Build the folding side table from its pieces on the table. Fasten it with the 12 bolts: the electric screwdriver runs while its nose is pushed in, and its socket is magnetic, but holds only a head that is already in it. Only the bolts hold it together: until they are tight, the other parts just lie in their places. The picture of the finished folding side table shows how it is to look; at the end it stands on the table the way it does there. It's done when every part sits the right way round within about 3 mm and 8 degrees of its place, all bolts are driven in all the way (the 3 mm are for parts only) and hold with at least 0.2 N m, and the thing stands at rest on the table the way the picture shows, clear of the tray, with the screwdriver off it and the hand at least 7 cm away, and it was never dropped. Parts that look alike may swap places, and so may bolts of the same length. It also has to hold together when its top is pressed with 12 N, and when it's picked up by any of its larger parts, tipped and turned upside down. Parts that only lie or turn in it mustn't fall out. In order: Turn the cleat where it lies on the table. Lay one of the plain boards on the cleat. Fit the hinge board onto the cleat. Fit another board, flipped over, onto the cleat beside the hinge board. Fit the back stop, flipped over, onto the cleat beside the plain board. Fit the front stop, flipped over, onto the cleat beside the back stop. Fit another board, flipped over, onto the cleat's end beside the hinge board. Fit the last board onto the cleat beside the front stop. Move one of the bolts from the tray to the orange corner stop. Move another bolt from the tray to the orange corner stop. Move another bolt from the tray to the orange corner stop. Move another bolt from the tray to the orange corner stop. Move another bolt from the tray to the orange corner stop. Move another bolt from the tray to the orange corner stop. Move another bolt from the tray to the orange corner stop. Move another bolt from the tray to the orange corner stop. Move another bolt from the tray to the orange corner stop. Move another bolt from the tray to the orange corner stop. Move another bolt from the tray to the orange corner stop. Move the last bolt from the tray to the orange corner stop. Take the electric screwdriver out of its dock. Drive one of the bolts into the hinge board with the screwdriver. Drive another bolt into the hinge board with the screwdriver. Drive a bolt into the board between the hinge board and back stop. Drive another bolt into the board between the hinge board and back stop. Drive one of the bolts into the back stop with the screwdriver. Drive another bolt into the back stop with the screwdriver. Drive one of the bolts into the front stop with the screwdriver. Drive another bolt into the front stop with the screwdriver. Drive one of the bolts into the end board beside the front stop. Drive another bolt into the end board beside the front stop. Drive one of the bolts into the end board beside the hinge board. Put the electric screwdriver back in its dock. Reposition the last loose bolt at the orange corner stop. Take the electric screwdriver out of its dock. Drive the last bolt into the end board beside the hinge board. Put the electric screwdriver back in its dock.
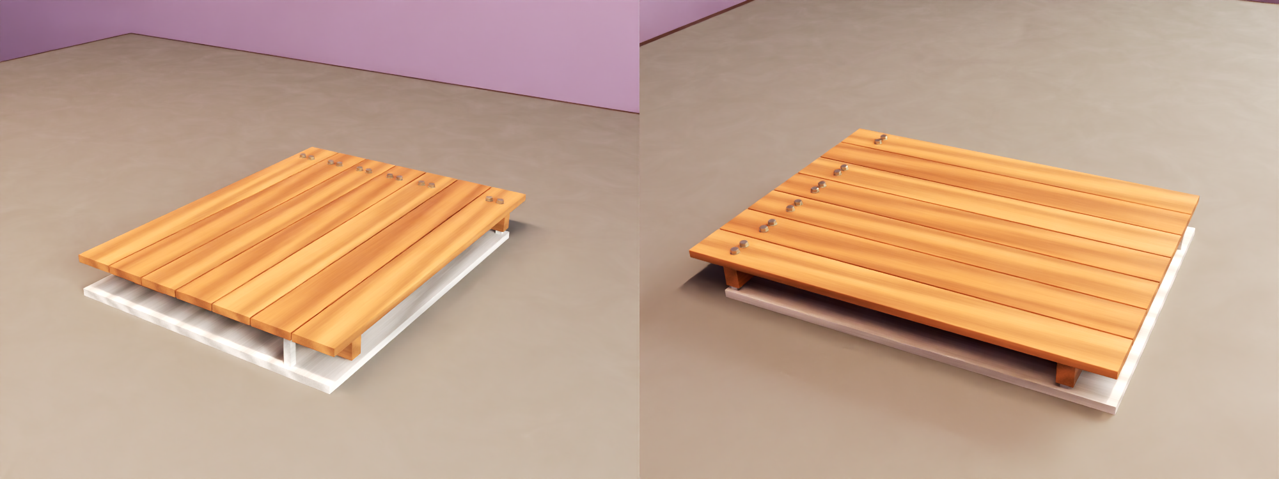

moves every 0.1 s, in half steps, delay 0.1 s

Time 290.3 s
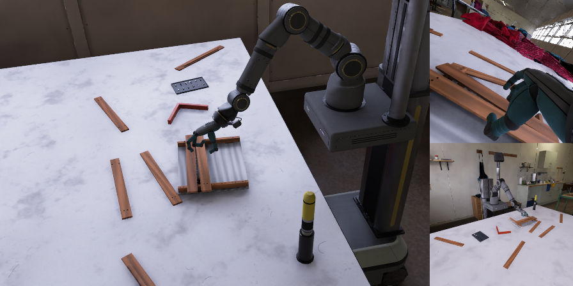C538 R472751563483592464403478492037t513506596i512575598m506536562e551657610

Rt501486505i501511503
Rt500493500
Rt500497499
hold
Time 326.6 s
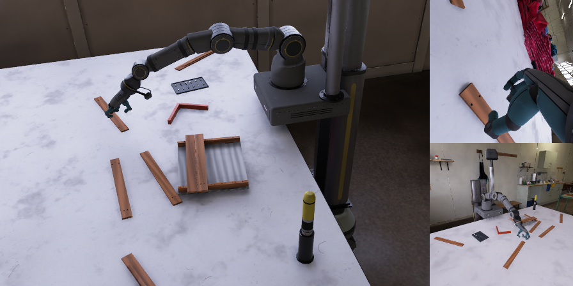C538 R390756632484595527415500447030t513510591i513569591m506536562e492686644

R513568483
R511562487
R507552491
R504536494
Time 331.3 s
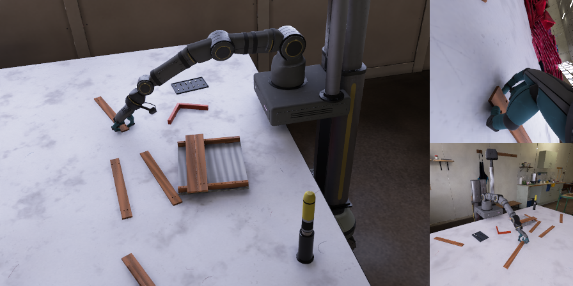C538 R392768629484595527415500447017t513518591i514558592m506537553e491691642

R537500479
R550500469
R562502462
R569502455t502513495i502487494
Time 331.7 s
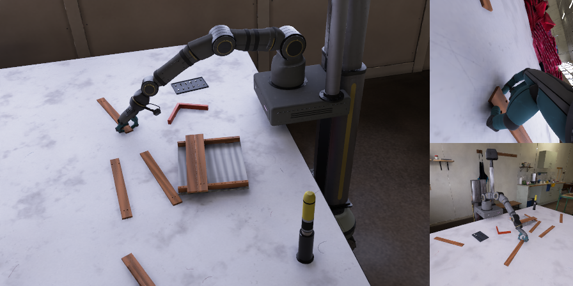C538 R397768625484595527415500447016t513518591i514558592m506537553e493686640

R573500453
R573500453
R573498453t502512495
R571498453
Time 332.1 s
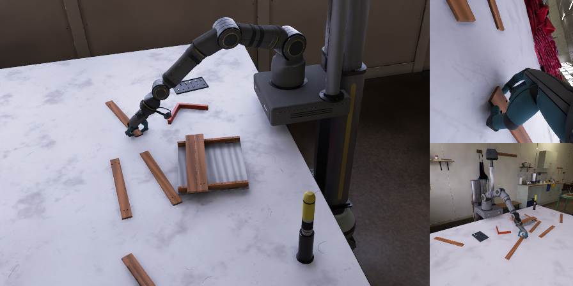C538 R408768618483595527415500447016t514518591i514558592m506537553e498677635

R571500453
R571498453
R573498451
R573498451
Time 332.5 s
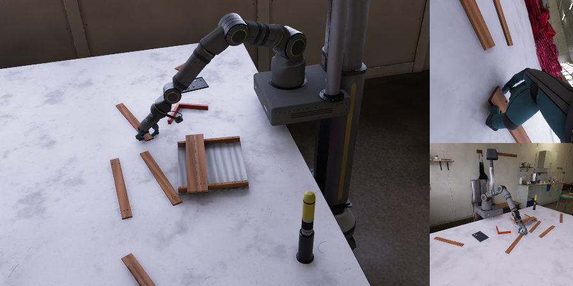C538 R419768611484595527415500447016t515519591i514558592m506537553e504671628

R569498453500500500500
R561500460t500512495
R550500469
R535500480
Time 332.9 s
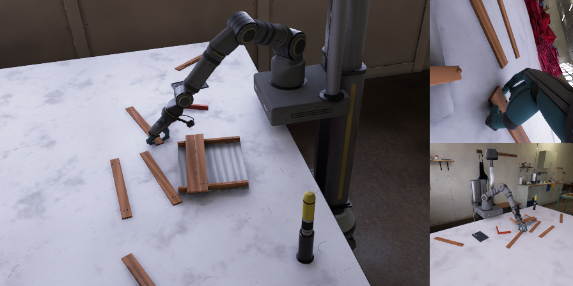C538 R430768603483595526415500447016t515519591i514558592m506537553e511667621

R523500486
hold
hold
hold
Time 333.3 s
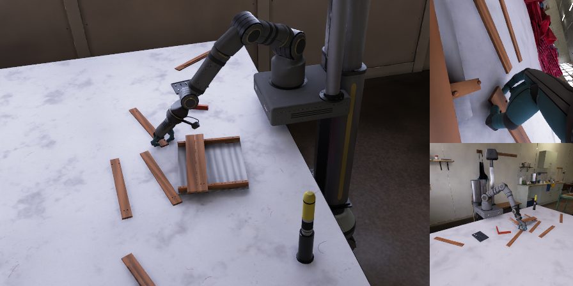C538 R433768601483595527415500447016t515519591i514558592m506537553e514666618

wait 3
Rt499512495
hold
hold
Rt500507498i502491497
Rt500501500i500498500
Rt500499500i500501500
Rt500498500i500502500
Rt500497500i500503500
Rt500497500i500503500
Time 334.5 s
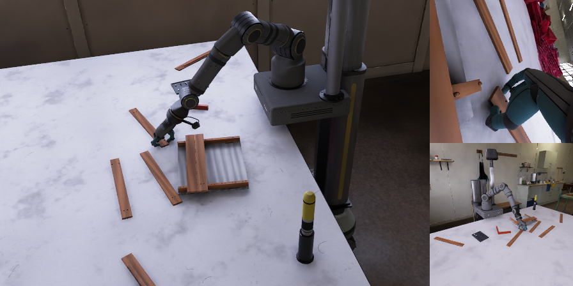C538 R434768601484595527415500447018t515517591i514559592m506537553e515666618

Rt499493500i499509500m500499503
Ri498511499m500500505
Ri498511499m500500505
Rt499498499i499504499m500500505
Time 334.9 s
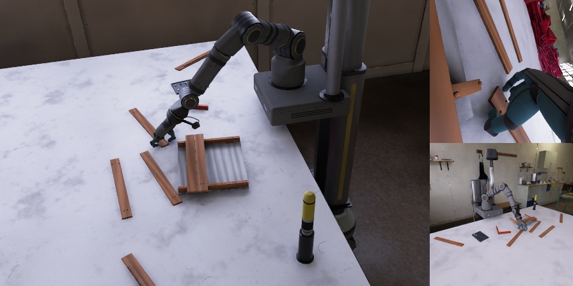C538 R434768601484595527415500447029t514511591i513569592m506537557e515666618

Ri500499500m500500504
Ri500497500m500500503
hold
hold
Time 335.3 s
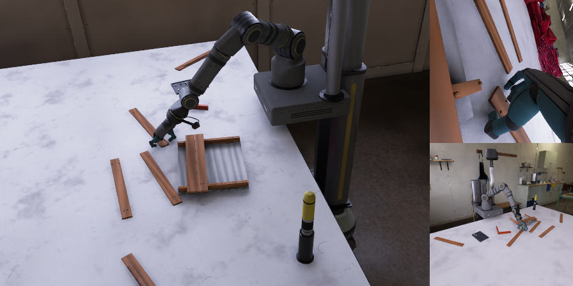C538 R434768601484595527415500447030t513510591i513570591m506537561e515666618

Rm500500501
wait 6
R500494502
R500488504
R496472506498500496500
R491460513497498492500
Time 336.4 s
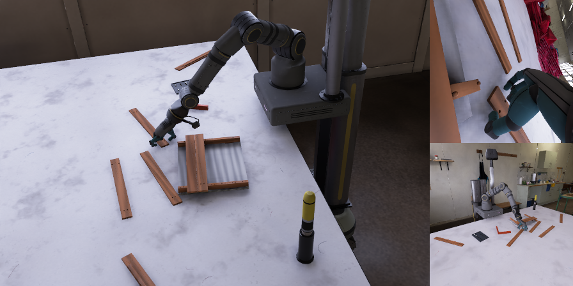C538 R434767601483595527415500447030t513510591i513569591m506537562e515666618

R478450532495498478500
R463448553490498467500
R449456578483498457500
R438466592473498454500
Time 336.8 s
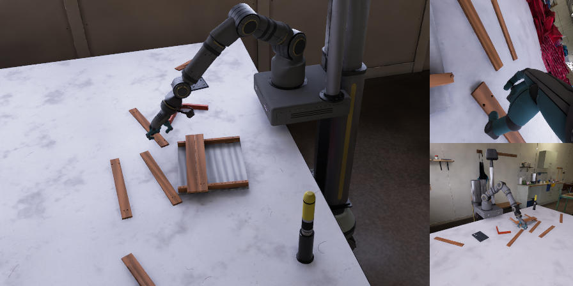C538 R431761605494597524416508447030t513510591i513569591m506537562e512662625

R433476603461498461500
R431484609454500467500
R434484613447504482500
R437482609445508492500
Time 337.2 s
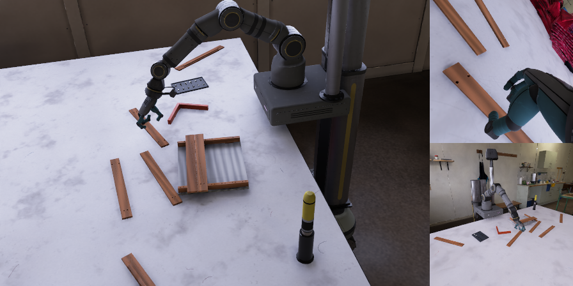C538 R422757620515599506419515444030t513510591i513569591m506537562e501665645

R446480592452512501500
R459484569464512506500
R475490544478508505500
hold
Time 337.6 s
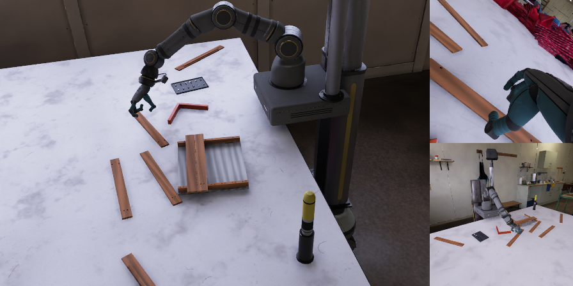C538 R414755633515597481416502446030t513510591i513569591m506537562e496671663

hold
R498498502
hold
hold
hold
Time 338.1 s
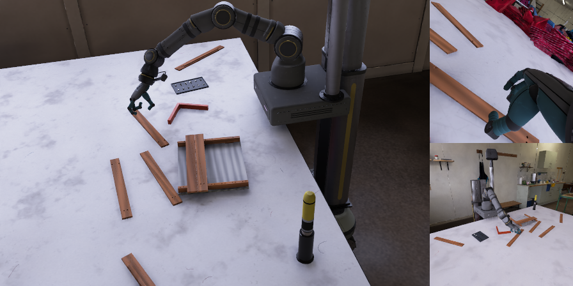C538 R413754634514597478415500447030t513510591i513569591m506537562e496673666

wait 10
R502502500
R504508496e500500494
R509520489498502500500
R515536481
R518550477
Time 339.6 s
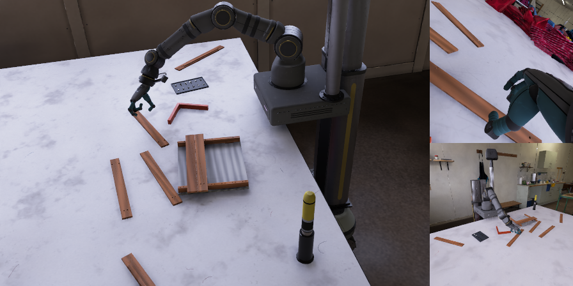C538 R413756633513597478415500447030t513510591i513569591m506537562e495673666

R518558477500502500500
R515556481
R511550487
R508538493
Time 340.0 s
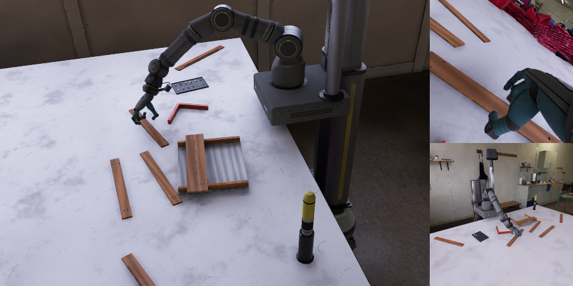C538 R416765630513596477415500448030t513510591i513569591m506537562e494676666

R502526498
hold
R498506500
hold
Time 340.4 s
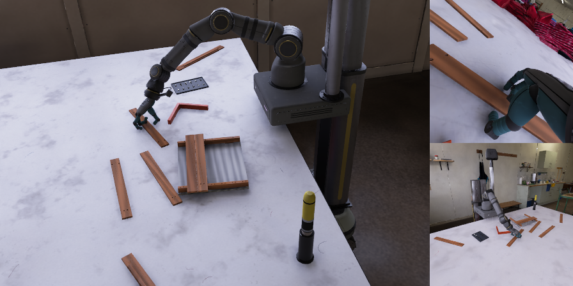C538 R417768629513596477415500448030t513510591i513569591m506537562e493678666

Rt500501500
hold
hold
Rt499500500
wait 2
Rt498500500
hold
R500502500
hold
Rt499501500i500499500
Rt501507500i501493500
Rt501512500i501488501
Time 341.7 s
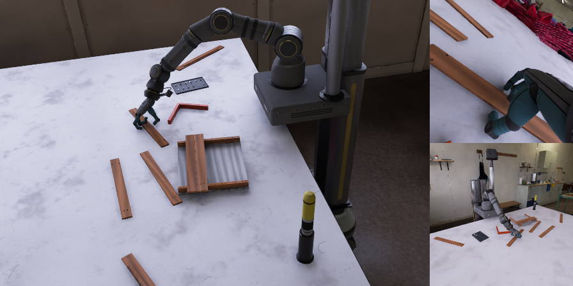C538 R417768629513597478415500448029t513510591i513568591m506537562e493678666

R500500500t501512500i501488501
Rt501509500i501492500
Rt500499500i500499499
R500502500t499500498i501494497m500500498
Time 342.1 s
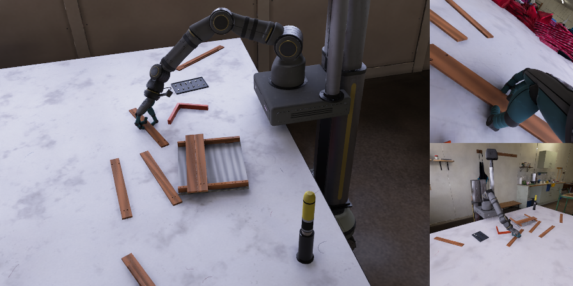C538 R416768629513597477415500448016t514519592i514559593m506537562e493678666

Rt500504497i502490495m500500497
Rt500508497i502489495
Rt501509498i502489496m500500497
Rt501512496i502487495
Rm500500497
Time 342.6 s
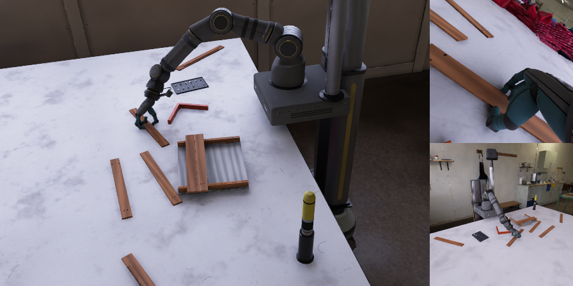C538 R416768629513597477415500448017t514518591i514558591m506537559e493678666

R500502500
Rt501511496m500500497
hold
Rm500500498
Rm500501498
hold
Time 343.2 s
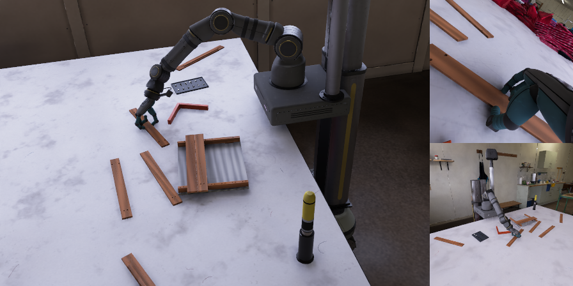C538 R417768629513597478415500448017t514518591i514558592m506538553e493678666

hold
hold
hold
Re501506522
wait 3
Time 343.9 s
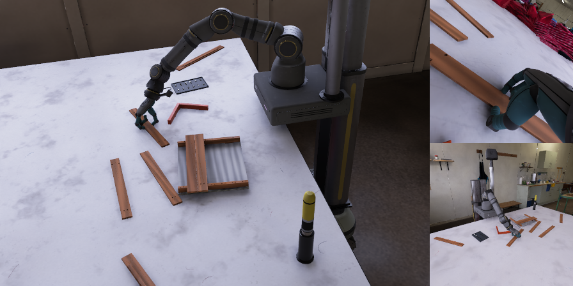C538 R417768629513597478415500448017t514518591i514558592m506538553e493678668

hold
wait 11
R500500500
R500494500i502487495
R500480500
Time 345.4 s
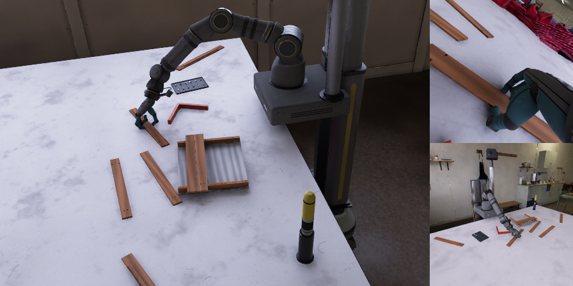C538 R417768629513597478415500448017t514518591i514558592m506538553e493679669

R500462500
R500436502
R500422502
R500424502
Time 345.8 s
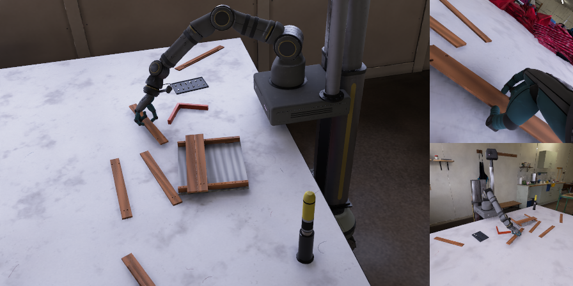C538 R417761629513597477415499448017t514518591i514558592m506538553e495674668

R500438500
R500460500
hold
hold
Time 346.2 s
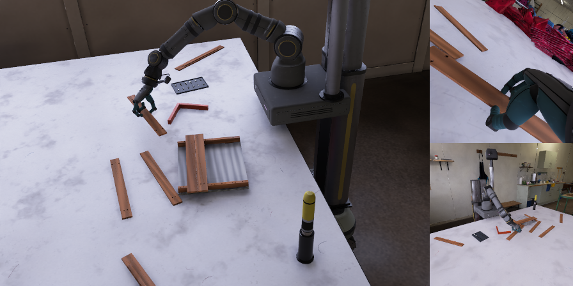C538 R417753629513597477415500448017t514518591i514558592m506538553e497669667

hold
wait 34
R502496498
R507490491498502502500
R517478479496504502500
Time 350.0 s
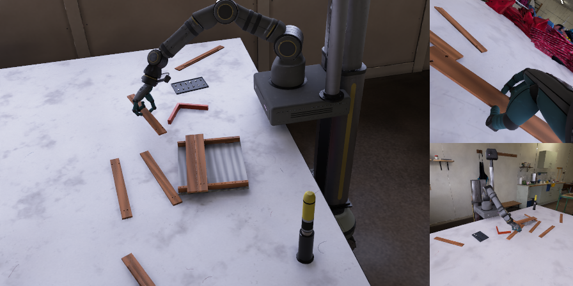C538 R417753629513596477415499448017t514518591i514558592m506538553e498668667

R531464460492508505500
R548454441490510505500
R561458424488514505500
R572466413488516503500
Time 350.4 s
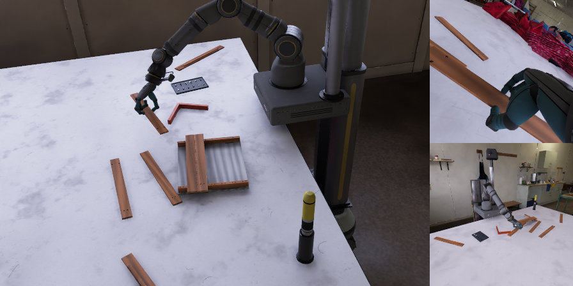C538 R422747621509596473412495452017t514518591i514558592m506538553e502661667

R578476406490518503500
R580484406492520501500
R580490406494522498500
R580494408496522498500
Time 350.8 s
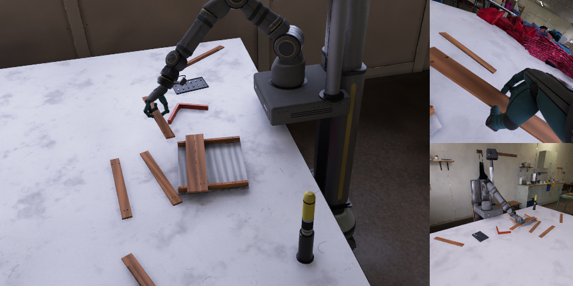C538 R432744608505594468408492461017t514518591i514558592m506538553e506656667

R578496408498522498500
R576498407500522496500
R572502409502522496500e520480435
R570504409504522496500
